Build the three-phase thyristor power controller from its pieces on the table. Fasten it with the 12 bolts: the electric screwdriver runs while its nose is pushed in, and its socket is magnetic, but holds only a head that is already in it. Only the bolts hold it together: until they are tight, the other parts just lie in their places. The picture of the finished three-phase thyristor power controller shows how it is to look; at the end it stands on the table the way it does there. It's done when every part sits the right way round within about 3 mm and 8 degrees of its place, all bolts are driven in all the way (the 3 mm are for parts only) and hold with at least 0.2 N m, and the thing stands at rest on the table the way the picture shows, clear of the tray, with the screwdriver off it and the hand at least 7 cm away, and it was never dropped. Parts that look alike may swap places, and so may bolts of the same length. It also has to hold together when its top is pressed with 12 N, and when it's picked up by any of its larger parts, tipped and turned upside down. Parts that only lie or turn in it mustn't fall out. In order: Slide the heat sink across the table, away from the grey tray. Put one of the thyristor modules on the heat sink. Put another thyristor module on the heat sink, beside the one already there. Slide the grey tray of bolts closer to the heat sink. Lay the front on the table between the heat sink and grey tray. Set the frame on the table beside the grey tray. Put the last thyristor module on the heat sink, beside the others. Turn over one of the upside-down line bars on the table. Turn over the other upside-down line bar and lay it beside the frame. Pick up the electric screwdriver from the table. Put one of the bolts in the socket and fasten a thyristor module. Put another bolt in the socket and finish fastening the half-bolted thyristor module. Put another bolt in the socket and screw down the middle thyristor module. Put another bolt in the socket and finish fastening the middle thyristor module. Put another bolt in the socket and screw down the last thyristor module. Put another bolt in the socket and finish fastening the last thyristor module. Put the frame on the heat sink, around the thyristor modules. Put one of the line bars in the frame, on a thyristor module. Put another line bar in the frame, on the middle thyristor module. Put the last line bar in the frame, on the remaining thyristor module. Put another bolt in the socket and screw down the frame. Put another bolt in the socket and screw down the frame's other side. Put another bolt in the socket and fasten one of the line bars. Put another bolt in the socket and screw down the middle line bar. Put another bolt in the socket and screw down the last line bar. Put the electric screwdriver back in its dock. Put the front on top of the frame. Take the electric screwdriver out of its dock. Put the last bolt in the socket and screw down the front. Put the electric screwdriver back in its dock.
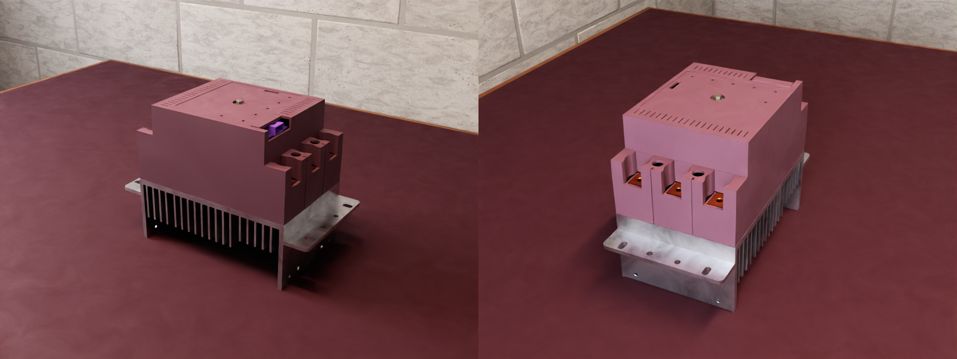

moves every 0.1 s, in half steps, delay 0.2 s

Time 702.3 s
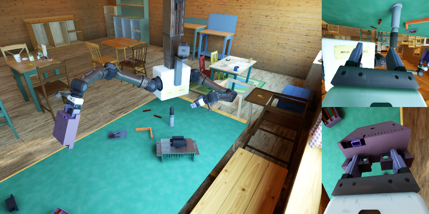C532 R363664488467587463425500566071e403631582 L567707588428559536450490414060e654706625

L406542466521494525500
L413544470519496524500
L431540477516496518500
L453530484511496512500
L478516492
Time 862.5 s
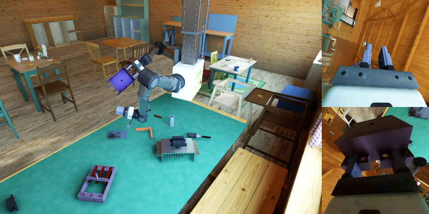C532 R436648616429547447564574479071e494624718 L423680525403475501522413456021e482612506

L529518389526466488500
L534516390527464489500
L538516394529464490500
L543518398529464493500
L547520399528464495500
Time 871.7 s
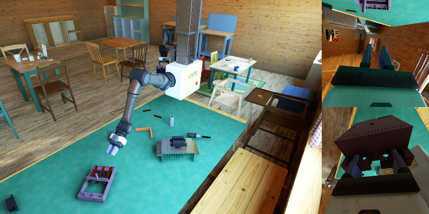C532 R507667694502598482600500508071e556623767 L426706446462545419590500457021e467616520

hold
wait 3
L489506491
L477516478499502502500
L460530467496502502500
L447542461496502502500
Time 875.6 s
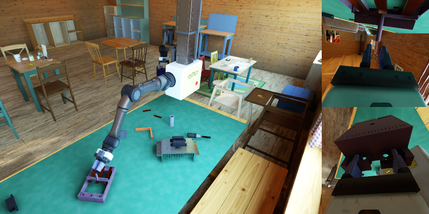C532 R507667694502598482600500508071e556623767 L406725434462546420590500457021e452643518

L497530485
L498522490
L498516493
L495514493
L497510495
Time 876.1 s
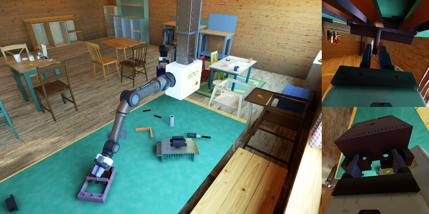C532 R507667694502598482600500508071e556623767 L405732430461546420590500456021e449653518

hold
hold
L500500500500500500479
hold
hold
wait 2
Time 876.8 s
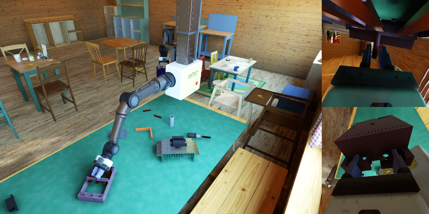C532 R507667694502598482600500508071e556623767 L404734429461546420590500456021e448656519

hold
hold
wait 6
L499500502
L487498513500504500500
L471496525500508500500
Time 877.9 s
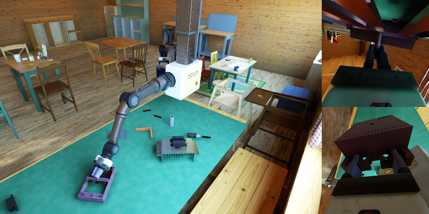C532 R507667694502598482600500508071e556623767 L404734429461546420590500456011e448656519

L452496539500510500500
L440498544500512500500
L432498550500516500500
L428496552499518502500
L428494555500516503500
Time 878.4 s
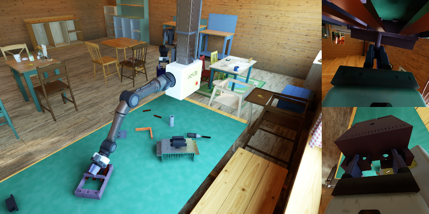C532 R507667694502598482600500508071e556623767 L396734436456546423587499450011e448654519

L428494555502516501500
L430494553500516500500
L429494551500514500500
R500498500 L431496552499514502500
L433498553499516502500
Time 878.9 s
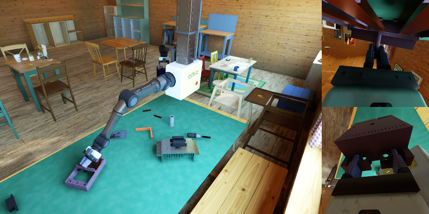C532 R507667694502598482600500508071e556623767 L378734451445546430578500438011e446654520

L434498554500516500500
L431498555500516500500
L430494553500516500500
L427494554502514501500
L429496551502514501500
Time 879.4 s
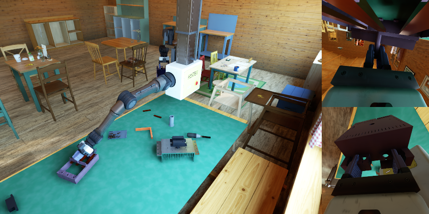C532 R507667694502598482600500508071e556623767 L360734465436546438569499428011e443659522

L428500549499516502500
L431496549499516502500
L433494553500514500500
L435494553500514500500
L438496550500514500500
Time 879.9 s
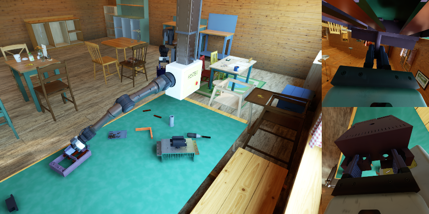C532 R507667694502598482600500508071e556623767 L342734478428546448558500419011e438668527

L447496542502512501500
L459496531499510502500
L476496516
hold
hold
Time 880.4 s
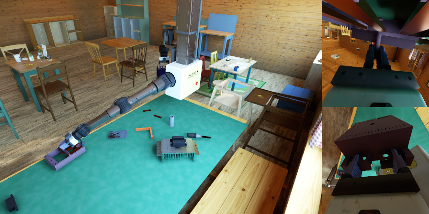C532 R507667694502598482600500508071e556623767 L327734490422546456549500413011e432678536

hold
hold
L497498497502500501514
L497498497502500501510
L497498500500500500500
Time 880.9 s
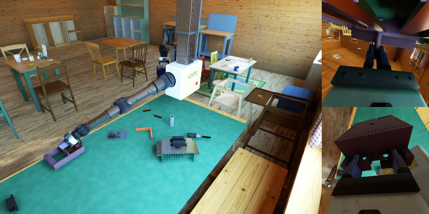C532 R507667694502598482600500508071e556623767 L326734491422545457548499412011e432678537

hold
hold
hold
L505496504
L514472509
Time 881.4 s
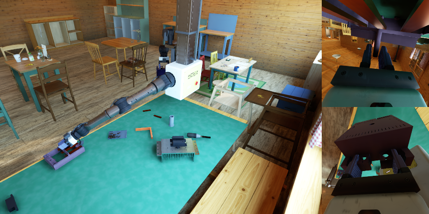C532 R507667694502598482600500508071e556623767 L326733490422545457549500413021e431678537

L524446512
L534428515
L534434515
L521460509
hold
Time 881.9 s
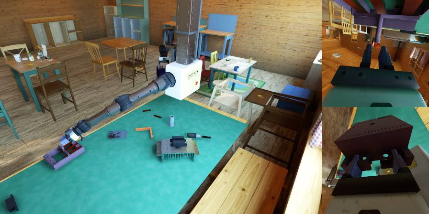C532 R507667694502598482600500508071e556623767 L331724493422545457549500413021e438666528

hold
hold
hold
hold
hold
hold
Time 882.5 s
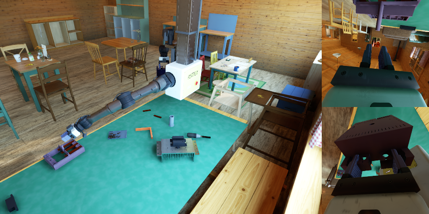C532 R507667694502598482600500508071e556623767 L333719494422545457548500412021e441660525

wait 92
L500500500500500500539
L500498516506498499500
L501494540514492499500
L502488569524488499500
L506480590534484500500
L511478600537480499500
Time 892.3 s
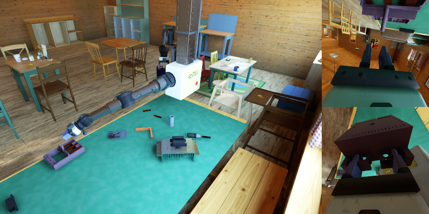C532 R507667694502598482600500508071e556623767 L333718500424549457552506415027e441659524

L515478601538478498500
L521482600537476497500
L525480599537476497500
L526478600537476497500
L530474598537474497500
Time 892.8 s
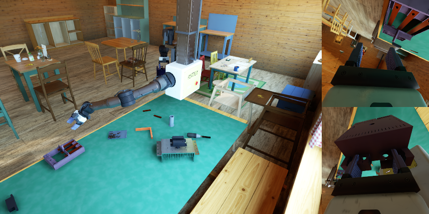C532 R507667694502598482600500508071e556623767 L337713525432563462567530432060e443655523

L533472598535472495500
L535472596534472494500
L537472596531470494500
L540472596531470494500
L546472595531468494500
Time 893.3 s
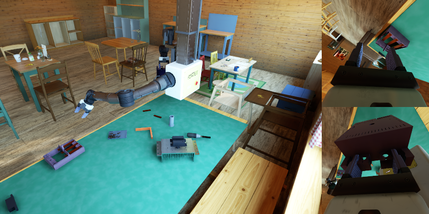C532 R507667694502598482600500508071e556623767 L346705551443576469581545462060e442656524

L548472592529468493500
L552470590528468492500
L554470589528466492500
L558470587526466490500
L559468585525466489500
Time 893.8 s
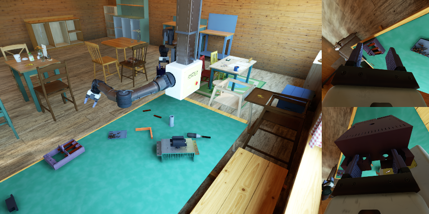C532 R507667694502598482600500508071e556623767 L359697575456586475589545498060e437659528

L562466582525464489500
L566466581523464488500e473510532
L568466577520464488500
L568466575520462488500
L569464570520462488500e472510537
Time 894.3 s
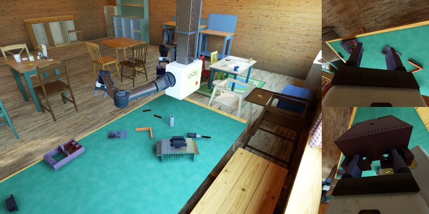C532 R507667694502598482600500508071e556623767 L373689594469593483588535531060e431663535

L573458566519462487500
L574454564517462486500e472494540
L577452564516462484500e475474536
L578450562514462483500e479464535
Re500502500 L578452559514462483500e479464535
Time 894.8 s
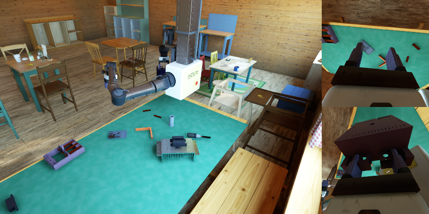C532 R507667694502598482600500508071e556623767 L392679612484598491575518564060e424664544

L570462553511466483500
L555472540509472486500e486484530
L535478529506482492500
L514492514
L503500503500498497500
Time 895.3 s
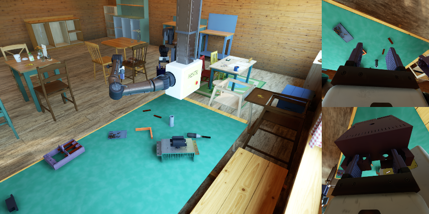C532 R507667694501598482600500508071e556623768 L411667627499600499552501585060e419657553

hold
hold
hold
B500500502
B500500505
B501500510
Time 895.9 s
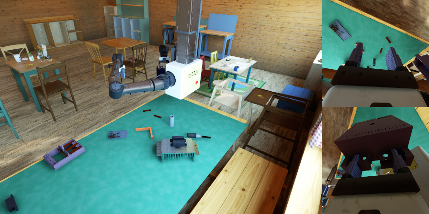C532 R507667694502598482600500508071e556622768 L412667627500600500551500586060e419656554

B501500514
B501500519
B501500523
B502500528
B502500531
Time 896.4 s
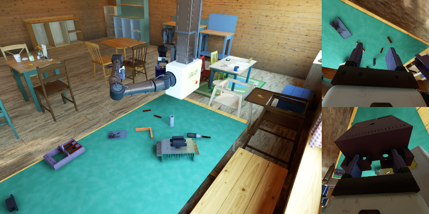C532 R504667692502598482599500512071e550622768 L412667621500600500546500589060e422656549

L499500502 B503500535
B504500539
B504499544
B505499548
B506499551
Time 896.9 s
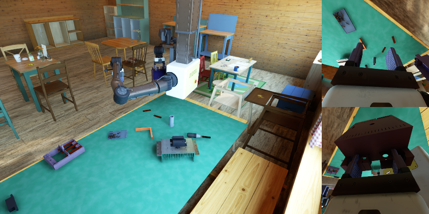C532 R495667687505598483597500525071e533622768 L414667605500600500535500594060e431656536

B507498555
B507498558
B508498561
B509497564
B510495568
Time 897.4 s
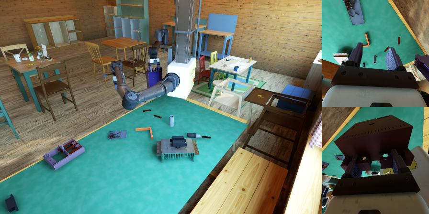C532 R484667678508598484590500543071e505622765 L420667582500600500516500599060e450656517

B511494571
B512494573
B513492576
B513490578
B514489580
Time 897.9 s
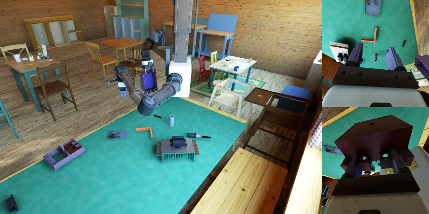C532 R470667665512598487576500565071e470622755 L433667555500600500490500599060e478656501

B514488582
B514486584
B514485586
B513483587
B512481588
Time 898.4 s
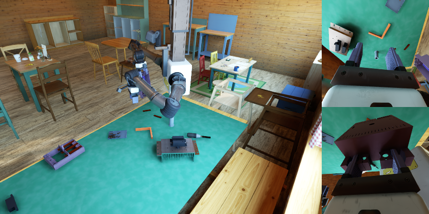C532 R460667651515598490556500583071e432622735 L453667536500600500464500593060e514656495

B512480589
B511479590
B510478590
B508477591
B506476591
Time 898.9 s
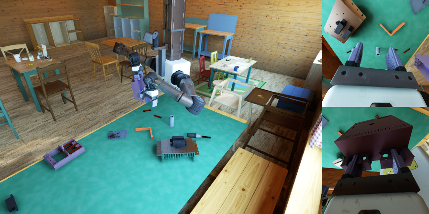C532 R453667634517598496524500597071e400622706 L486667523500600500434500575060e554656505

B505476590
B504476591
B502476590
B500477589
B498478588
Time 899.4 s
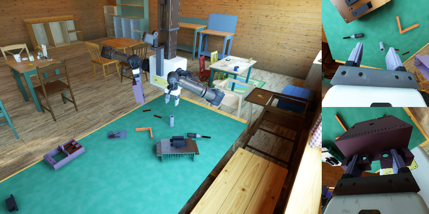C532 R453667621518598501494500600071e380622671 L518667526500600500414500552060e592656531

B497479586
B496479585
B495481584
B494482582
B494484580
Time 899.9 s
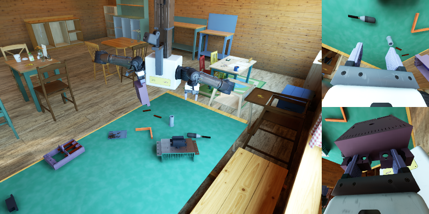C532 R462667611516598507460500591071e376622636 L556667544500600500402500519060e621656570

B493485578
B493487576
B493488574
B493490571
B493491568
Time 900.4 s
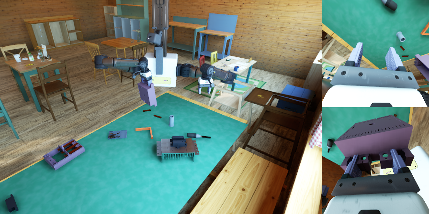C532 R472667607514598511437500578071e384622605 L581667566500600500400500493060e638656613

B493493564
B494494561
B495494558
B495495555
B495497552
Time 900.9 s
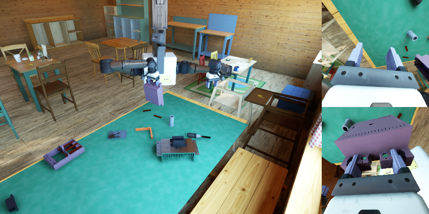C532 R487667606510598515419500559071e400622583 L602667596500600500406500467060e645656652

B496497547
B496497543
B497498539
B497499536
B498499532
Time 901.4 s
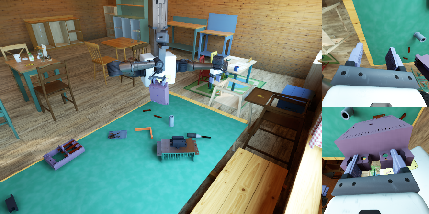C532 R498667608508598516410500543071e417622570 L613667618500600500413500451060e645656682

B498499527
B499499523
B499499518
B499500514
B499500510
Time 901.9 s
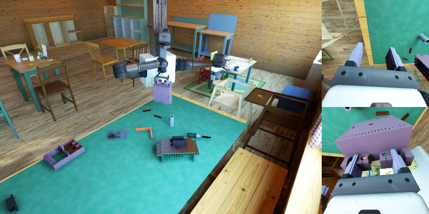C532 R505667610506598517406500534071e429622563 L618667631500600500419500442060e643656700

B500500506
hold
hold
hold
hold
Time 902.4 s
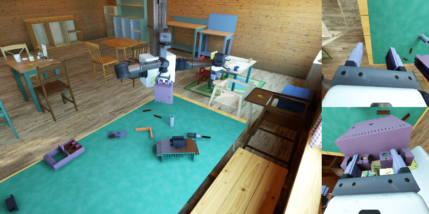C532 R506667610505598517405500532071e433622561 L620667635500600500420500440060e642656705

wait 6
R500500500
R500506500 L500506500
R500520500e500520500 L500520500e500520500
R500536500e499538502 L500538500e500540500
R500548500e499552502 L500550500e500554497
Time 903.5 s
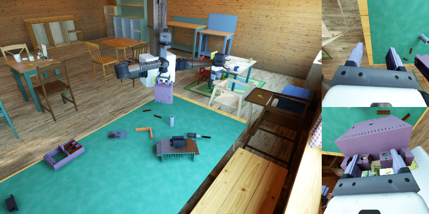C532 R506667610506598517405500532071e433623561 L620667635500600500420500440060e642656705

R500552500e499556502 L500554500e501556498
R500554500e499556502 L500556500e500558500
R500548500e497552503 L500550500e500552500
R500536500e498538506 L500536500
R500518500 L500518500
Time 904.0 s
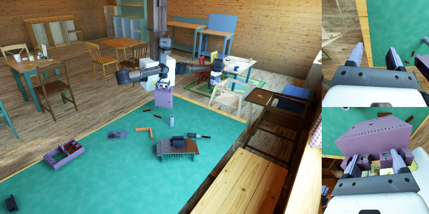C532 R506681610506598517405500532071e433635560 L620680635500600500420500440060e642669705

hold
hold
hold
hold
hold
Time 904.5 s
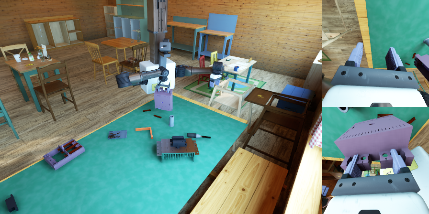C532 R506685610506598517405500532071e433640561 L620685635500600500420500440060e642675704

hold
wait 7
R499492494503500497500
R498478480511502493500
R494464461519504487500
R484454440528508479500
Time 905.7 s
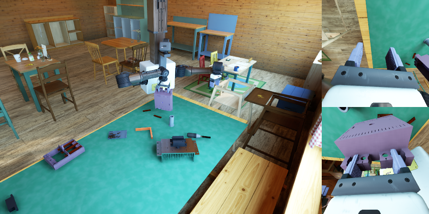C532 R506686610506598517405500531071e432641561 L620685635500600500420500440060e642675704

R473452426532512474500
R462468414530514473500
R452486411526516475500
R441502415521520478500
R434510419515520482500e402546546
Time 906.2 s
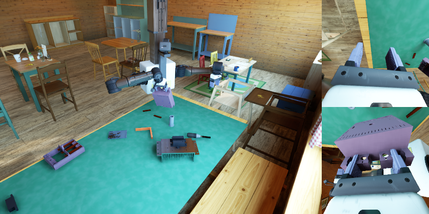C532 R502675596523590537408508539071e411653562 L620685635500600500420500440060e642675704

R428518424510520485500 Le499494502
R422524428507520488500
R416528438505520491500
R411530447502520494500
R408530455498520496500
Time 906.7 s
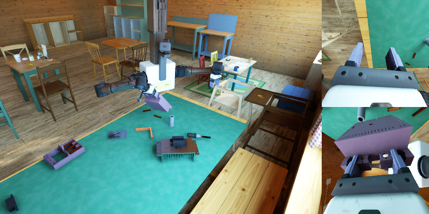C532 R483678573547577543420517557071e386666574 L619685635500600500420500440060e642674705

R408532460497518497500
R404530465497516500500
R402528468495516503500
R397526474492516506500
R396524478491514508500
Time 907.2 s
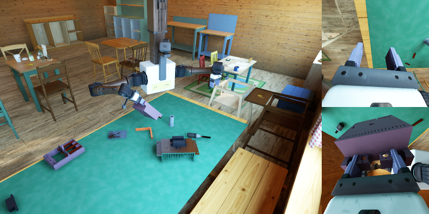C532 R462686562556575535430520569071e368673591 L619685635500600500420500440060e642674705

R395520483491512511500
R395514486490512512500e471512559
R392510489490510515500
R391506493487508518500
R391498493486504520500e483508546
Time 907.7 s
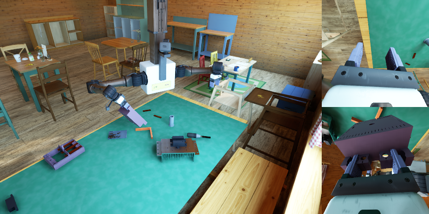C532 R432693556553582520439521576071e358675608 L620685635500600500420500440060e642675705

R390492492485502524500 Le500494503
R391484493486500530500e491506526
R391476493485496534500 Le500494503
R391468493485490540500
R398458491486486543500
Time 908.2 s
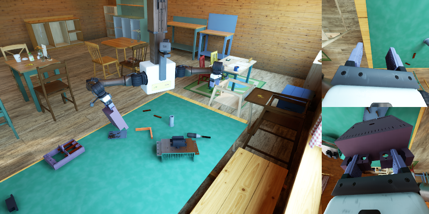C532 R403692554535593508438517576071e354676620 L620685635500600500420500440060e642675705

R424468489488484539500e500478500
R452476486492484532500e501472498 Le500500500
R479488491495490519500
hold
hold
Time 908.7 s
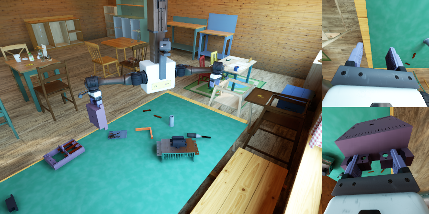C532 R380685552501600499426501567071e353671623 L620685635500600500420500440060e642673705

hold
hold
hold
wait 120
R495498493497500503500
R483500480492498506500e500490500
